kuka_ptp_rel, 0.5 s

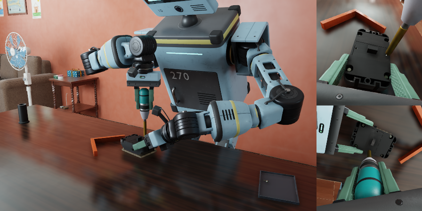R joints 111 11 -75 98 -95 105 60, 451 3 162, -2 -1 -100, 44 -90 0, 35. L joints 88 39 -79 93 -59 47 -71, 485 30 37, -13 -86 -50, -99 15 0, 74. Torso joints 366. Base. Camera 1237 604 414, -80 -55 -25, -57 82 -1

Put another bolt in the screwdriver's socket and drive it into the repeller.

R: GRIP(0.0)
L: GRIP(64.3)
